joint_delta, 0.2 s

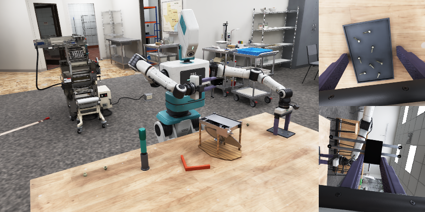R joints -45 140 29 99 -136 -70 -30, 426 -50 394, -17 99 -1, 0 1 100, 38. L joints 80 50 -92 62 -91 79 19, 552 421 15, -1 0 -100, 12 -99 0, 112. Torso joints 306. Base. Camera 1533 -942 768, -85 41 -34, 45 89 -5

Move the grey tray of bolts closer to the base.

R499500501500501499499490 L498501500501499497501500 B500500500
